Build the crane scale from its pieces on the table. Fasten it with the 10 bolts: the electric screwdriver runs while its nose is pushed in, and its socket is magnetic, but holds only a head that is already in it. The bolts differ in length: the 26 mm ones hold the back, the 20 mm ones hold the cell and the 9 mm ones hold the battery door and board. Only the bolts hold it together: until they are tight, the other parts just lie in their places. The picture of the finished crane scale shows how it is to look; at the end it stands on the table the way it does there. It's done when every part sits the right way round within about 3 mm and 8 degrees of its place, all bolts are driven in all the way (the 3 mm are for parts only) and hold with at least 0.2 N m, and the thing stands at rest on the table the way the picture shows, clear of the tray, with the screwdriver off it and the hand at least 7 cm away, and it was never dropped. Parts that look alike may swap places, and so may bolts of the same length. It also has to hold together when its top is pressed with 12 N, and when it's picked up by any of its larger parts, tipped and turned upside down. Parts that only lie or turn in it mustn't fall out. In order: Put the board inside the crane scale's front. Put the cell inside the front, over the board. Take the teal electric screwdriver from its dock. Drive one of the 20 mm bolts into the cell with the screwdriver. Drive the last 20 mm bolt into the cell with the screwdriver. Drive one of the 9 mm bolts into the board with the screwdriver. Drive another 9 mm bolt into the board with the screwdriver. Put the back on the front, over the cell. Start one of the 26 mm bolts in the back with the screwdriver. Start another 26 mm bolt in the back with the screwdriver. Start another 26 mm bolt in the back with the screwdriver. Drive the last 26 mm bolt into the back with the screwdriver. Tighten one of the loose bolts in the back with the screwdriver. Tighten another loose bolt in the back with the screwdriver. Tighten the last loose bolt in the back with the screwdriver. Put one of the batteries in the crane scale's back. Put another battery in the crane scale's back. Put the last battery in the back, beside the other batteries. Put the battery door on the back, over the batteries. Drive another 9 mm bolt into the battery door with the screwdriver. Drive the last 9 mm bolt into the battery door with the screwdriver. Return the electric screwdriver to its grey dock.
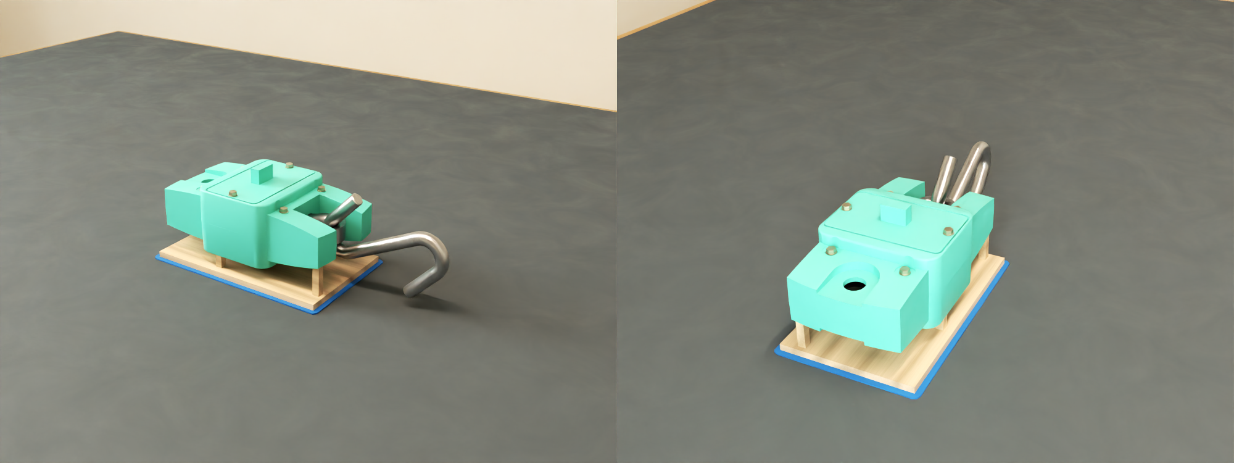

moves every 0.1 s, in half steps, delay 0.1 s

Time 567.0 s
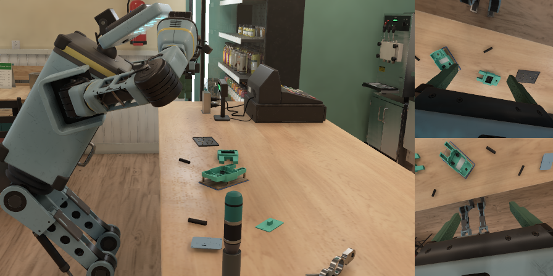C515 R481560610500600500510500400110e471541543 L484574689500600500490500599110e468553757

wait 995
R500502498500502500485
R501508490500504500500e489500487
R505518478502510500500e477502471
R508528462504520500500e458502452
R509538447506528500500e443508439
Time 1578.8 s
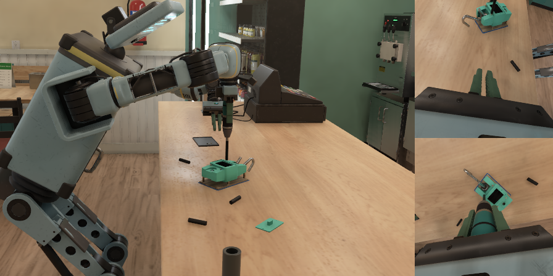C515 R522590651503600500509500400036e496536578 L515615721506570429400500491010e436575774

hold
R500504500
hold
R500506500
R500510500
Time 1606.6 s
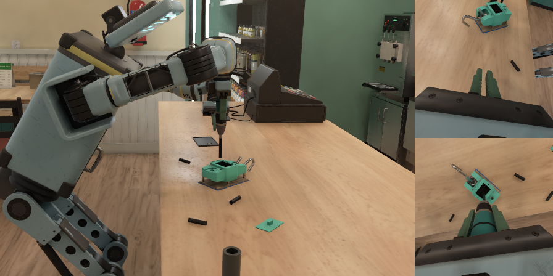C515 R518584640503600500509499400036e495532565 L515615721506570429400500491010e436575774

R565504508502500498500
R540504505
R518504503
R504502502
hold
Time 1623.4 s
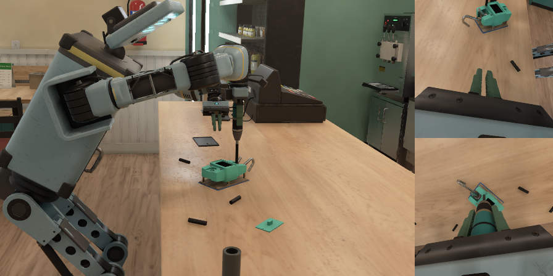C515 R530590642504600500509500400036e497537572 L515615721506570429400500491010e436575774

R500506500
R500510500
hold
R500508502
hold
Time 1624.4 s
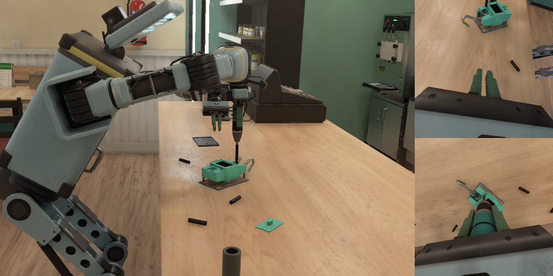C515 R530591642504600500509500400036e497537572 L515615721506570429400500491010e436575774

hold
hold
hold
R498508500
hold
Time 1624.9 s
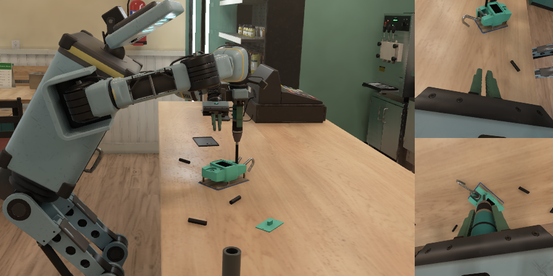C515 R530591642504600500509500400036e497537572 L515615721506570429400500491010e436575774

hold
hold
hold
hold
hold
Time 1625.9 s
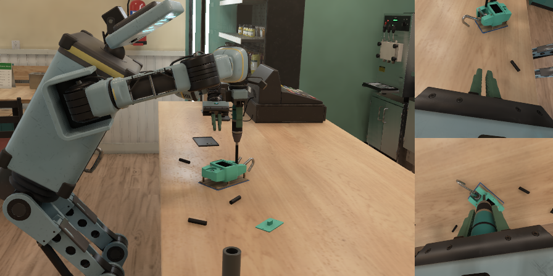C515 R530592642504600500509500400036e497537571 L515615721506570429400500491010e436575774

hold
hold
R500506500
hold
R500508500
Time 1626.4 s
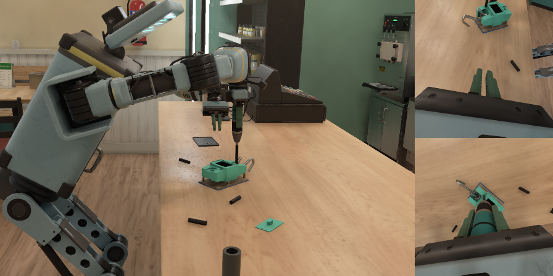C515 R530592642504600500509500400036e497538572 L515615721506570429400500491010e436575774

hold
hold
hold
hold
R498508500
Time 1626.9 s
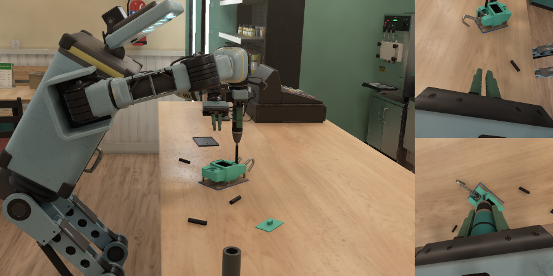C515 R530592642504600500509500400036e497538572 L515615721506570429400500491010e436575774

hold
hold
hold
hold
hold
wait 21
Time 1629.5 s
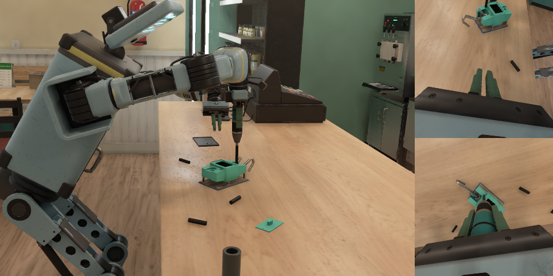C515 R530592642504600500509500400036e497538571 L515615721506570429400500491010e436575774

hold
hold
hold
hold
hold
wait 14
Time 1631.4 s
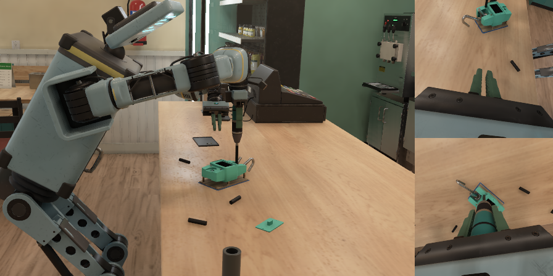C515 R530592642504600500509500400036e497538571 L515615721506570429400500491010e436575774

hold
hold
hold
hold
hold
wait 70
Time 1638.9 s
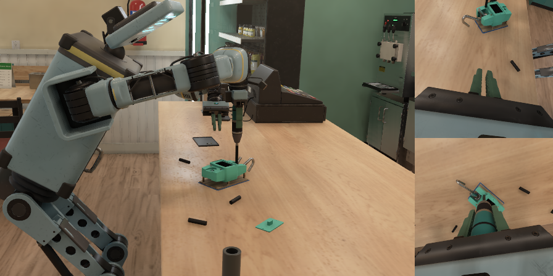C515 R530592642504600500509500400036e497538571 L515615721506570429400500491010e436575774

hold
hold
hold
hold
hold
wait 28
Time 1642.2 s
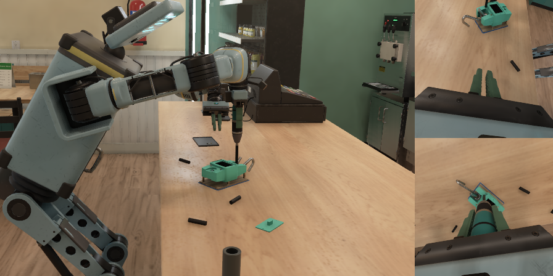C515 R530592642504600500509500400036e497538571 L515615721506570429400500491010e436575774

hold
hold
hold
hold
hold
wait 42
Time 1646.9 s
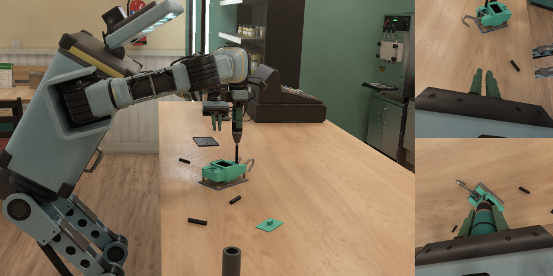C515 R530592642504600500509500400036e497538571 L515615721506570429400500491010e436575774

hold
hold
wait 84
R500504500
R500500500
R500494500
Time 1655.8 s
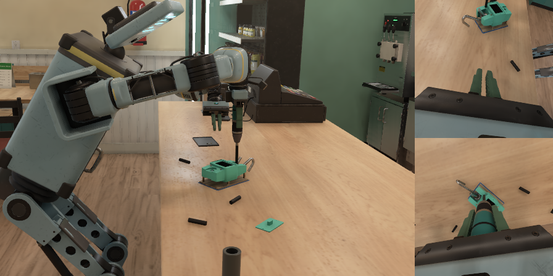C515 R530592642504600500509500400036e497538571 L515615721506570429400500491010e436575774

R500488500
R500478500
R500466502
R498466502
R500470500
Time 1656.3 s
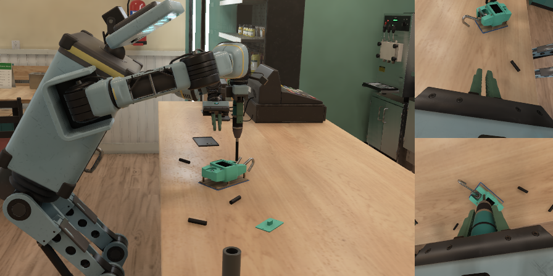C515 R530587642503600500509500400036e497536572 L515615721506570429400500491010e436575774

R502478500
R500488500
hold
hold
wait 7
B500499500
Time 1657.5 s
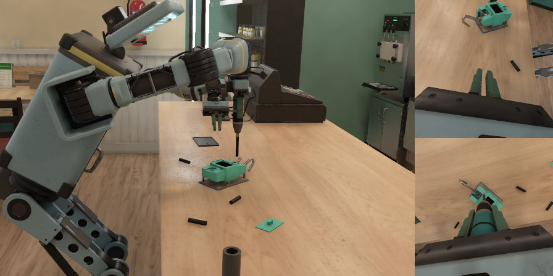C515 R530583642503600500509500400036e496534572 L515615721506570429400500491010e436575774

B500496500
B500492500
B500488500
B500485500
B500483500
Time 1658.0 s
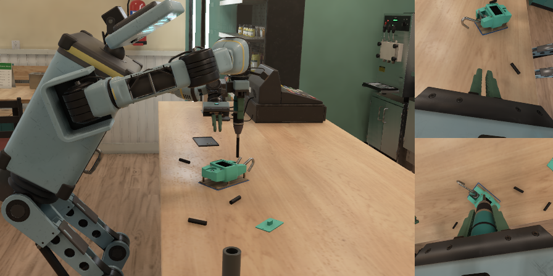C515 R531583638503600500509500400036e496534569 L515615717506570429400500491010e436575771

B499480500
B499477500
B500474500
B500472500
B500470499
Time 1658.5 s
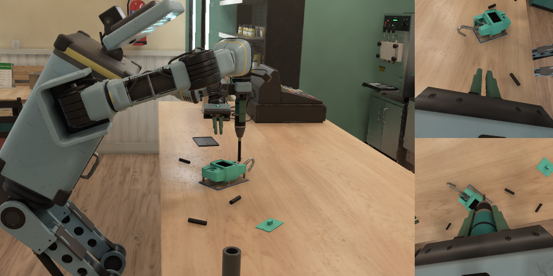C515 R532583626503600500509500400036e497534558 L516615704506570429400500491010e437575759

B499468499
B499466500
B500464500
B500463500
B499462500
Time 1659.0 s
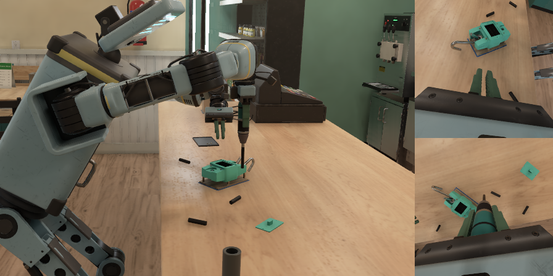C515 R533583607503600500509500400036e498534539 L517615686506570429400500491010e438575741

B499462500
R498496500 B500462500
B500462500
B499462500
B499462499
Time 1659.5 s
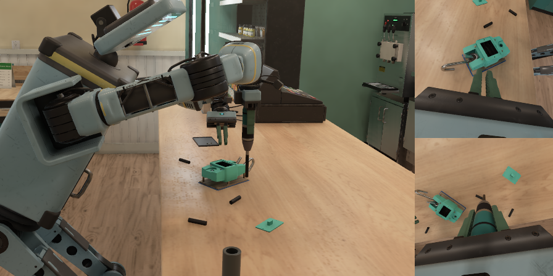C515 R535583586503600500509500400036e500534518 L519615664506570429400500491010e440575720

B500463499
B500464500
B500466500
B499468500
B499469500
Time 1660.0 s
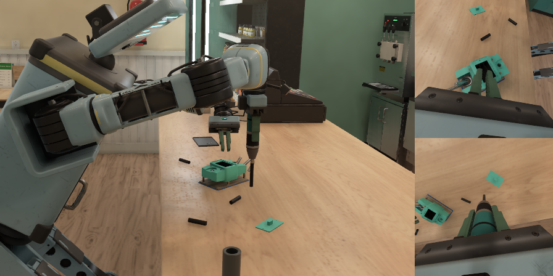C515 R536583564503600500509500400036e501534494 L521615643506570429400500492010e442575696

B500471500
B500474500
B500477500
B500479500
B499482500
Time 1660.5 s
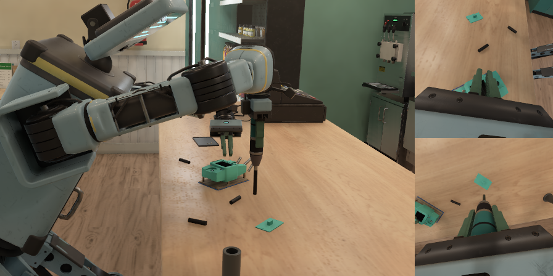C515 R537583551503600500509500400036e502534483 L521615630506570429400500491010e442575684

B499486500
B500489500
B500492500
B500495500
hold
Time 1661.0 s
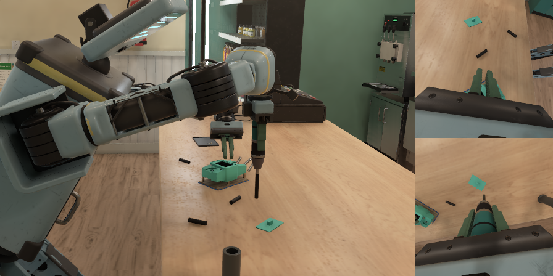C515 R537583545503600500509500400036e503534475 L522615623506570429400500491010e443575677

hold
hold
hold
hold
hold
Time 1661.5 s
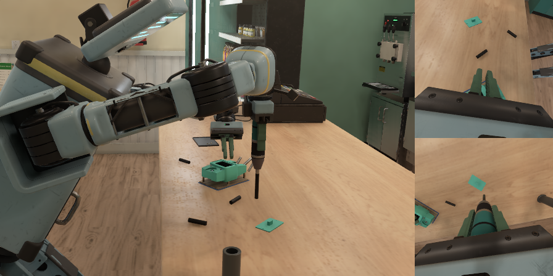C515 R537583544503600500509500400036e503534475 L522615623506570429400500491010e443575677

hold
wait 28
L500500498500500500517
L504504494506504498500
L505512488514508493500
L510522475523514488500
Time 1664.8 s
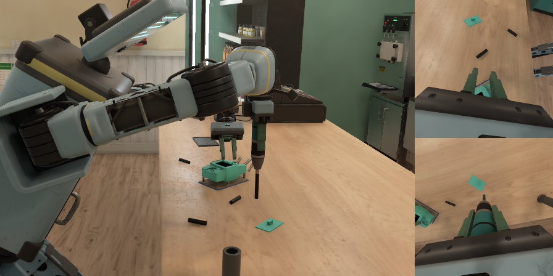C515 R537583544503600500509500400036e503534475 L522616622506572431400502494027e444575676

L514532467535522486500
L517540457545532483500
L519546453553538482500
L521548452555542486500
L521548454553542490500
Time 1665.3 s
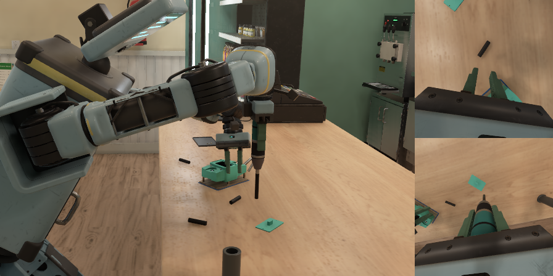C515 R537583544503600500509500400036e503534475 L527626611503593463404513525027e455577670

L519542461548538493500e572498443
L516532467540532497500
L510520477528522500500
L507512483516514499500
L502506494508508499500
